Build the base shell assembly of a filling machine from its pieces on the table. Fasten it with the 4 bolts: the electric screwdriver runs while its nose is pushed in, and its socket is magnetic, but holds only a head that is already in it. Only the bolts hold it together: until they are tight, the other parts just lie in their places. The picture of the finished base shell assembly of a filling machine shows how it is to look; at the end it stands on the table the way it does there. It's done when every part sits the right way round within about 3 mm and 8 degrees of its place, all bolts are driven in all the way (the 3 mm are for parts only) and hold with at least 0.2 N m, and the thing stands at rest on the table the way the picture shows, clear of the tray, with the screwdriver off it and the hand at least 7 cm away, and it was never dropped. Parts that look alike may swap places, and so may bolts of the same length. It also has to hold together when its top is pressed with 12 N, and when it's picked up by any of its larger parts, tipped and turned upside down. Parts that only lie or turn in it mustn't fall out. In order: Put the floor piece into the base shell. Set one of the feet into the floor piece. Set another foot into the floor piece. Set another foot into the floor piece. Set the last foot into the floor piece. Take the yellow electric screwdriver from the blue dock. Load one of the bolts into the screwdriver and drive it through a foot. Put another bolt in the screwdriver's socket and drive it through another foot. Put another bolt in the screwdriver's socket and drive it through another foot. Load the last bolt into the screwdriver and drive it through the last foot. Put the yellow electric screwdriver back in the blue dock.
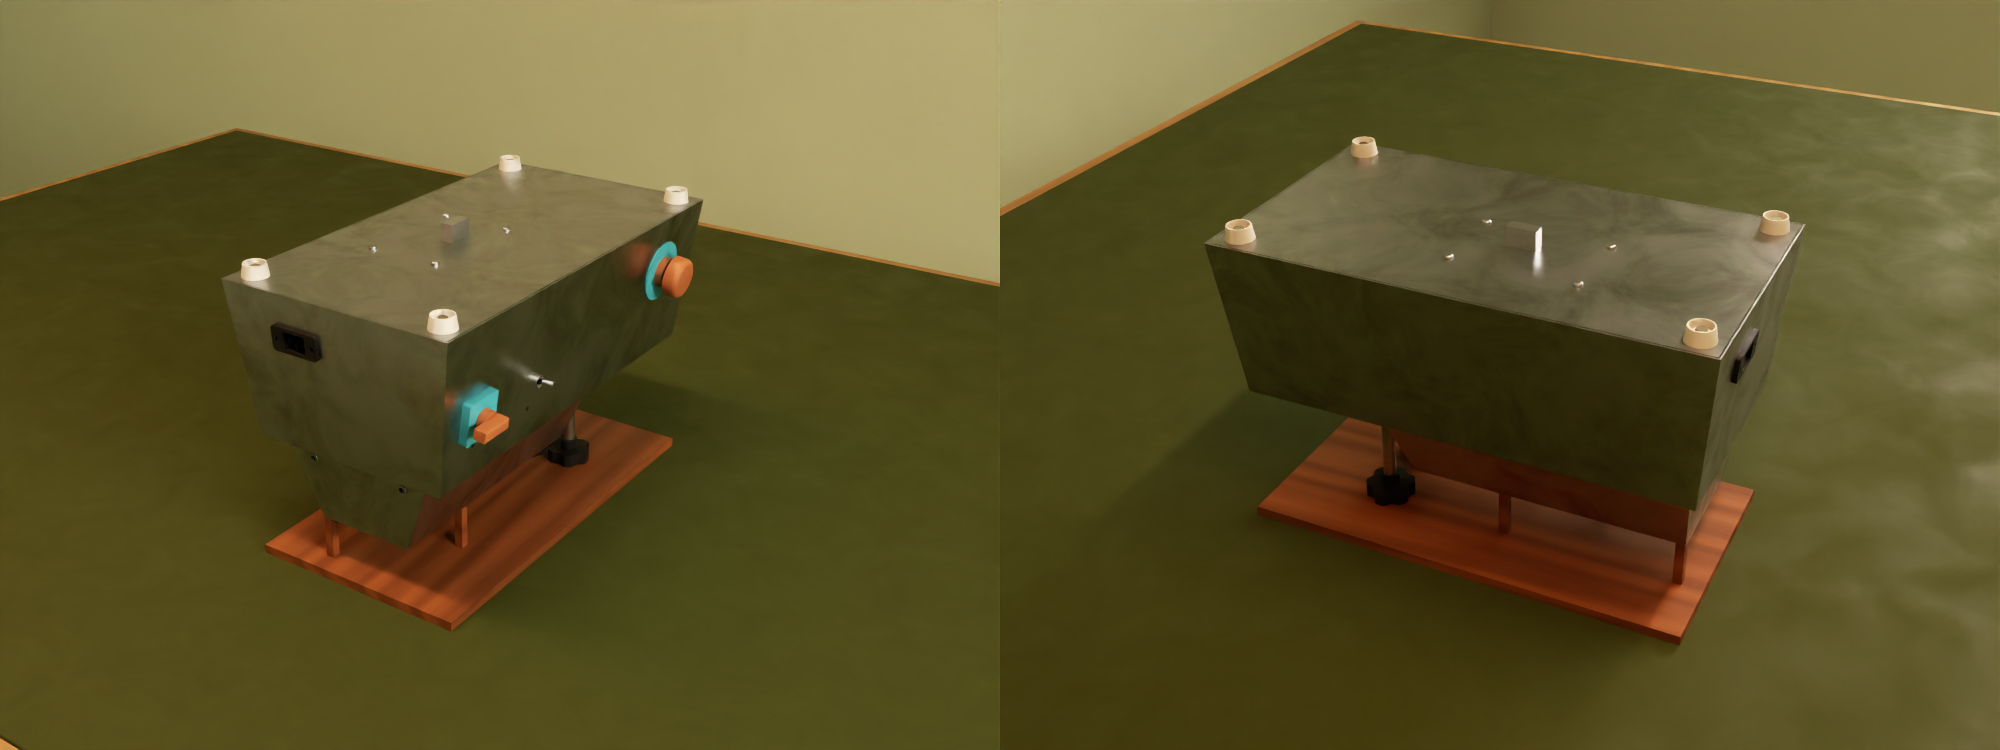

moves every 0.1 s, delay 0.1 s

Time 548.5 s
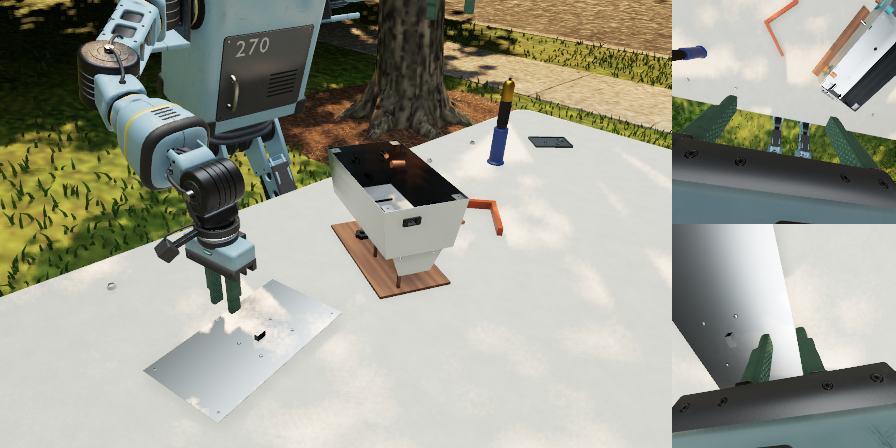C530 R455642425500600500419500559030e403564477 L558550541499600500425499434110e571529609

R508481502
R506490502
hold
hold
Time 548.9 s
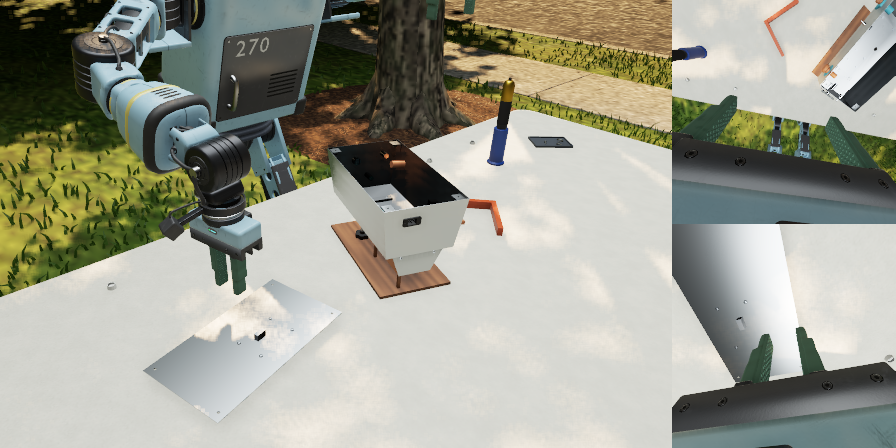C530 R457636426500600500419500559030e403562477 L558550541499600500425499434110e571529609

hold
R500500500
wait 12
B501500500
B510501500
B524501500
B536502500
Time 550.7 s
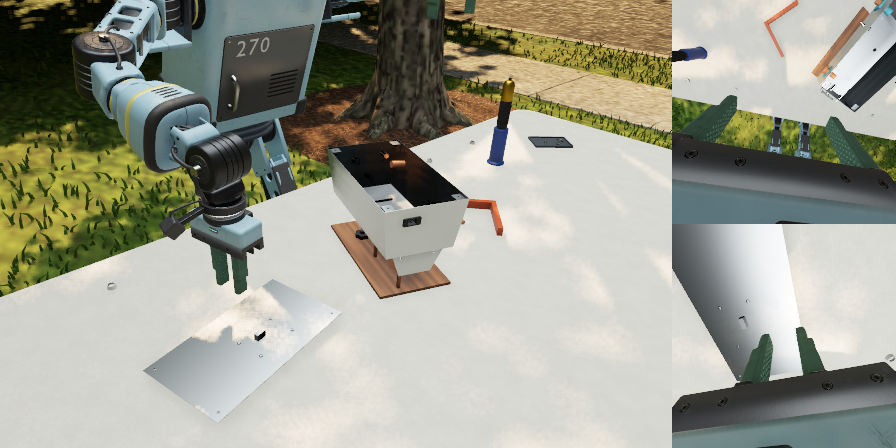C530 R460635423500600500419501559030e406562473 L560549539500600500425499434110e575529606

B538502500
B530502500
B514501500
hold
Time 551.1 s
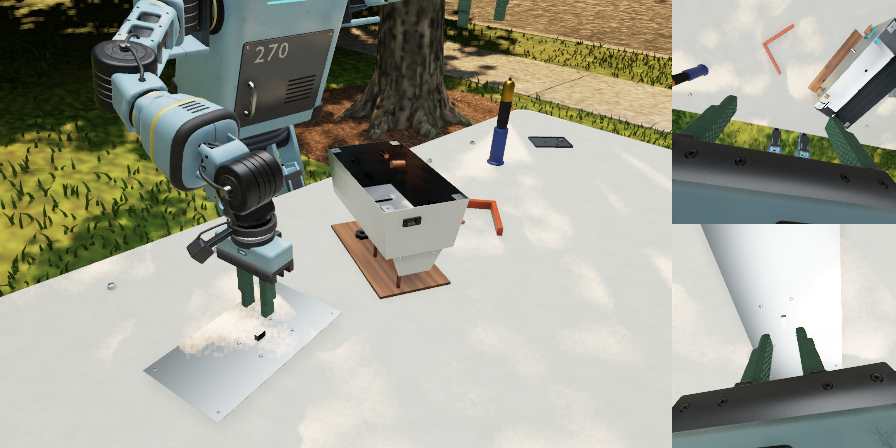C530 R470637413500600501419499559030e415562464 L571551528499600501425499434110e584529597

hold
hold
hold
hold
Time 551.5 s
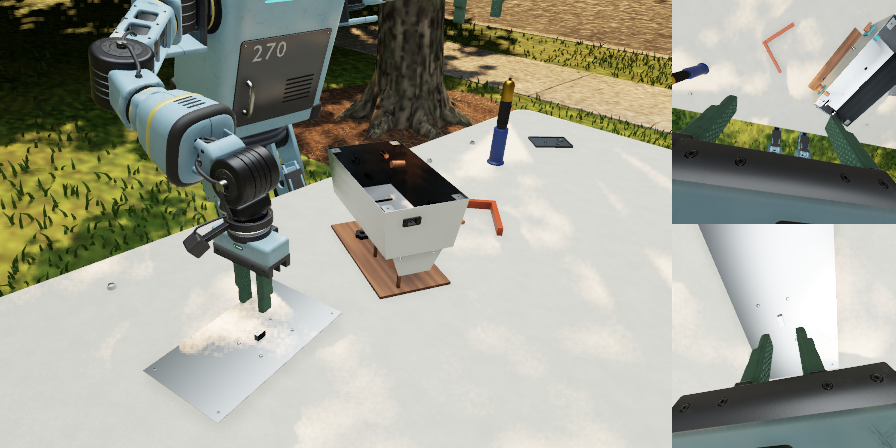C530 R469636414500600500419500559030e414562465 L569550529499600500425499434110e583529597

hold
hold
hold
hold
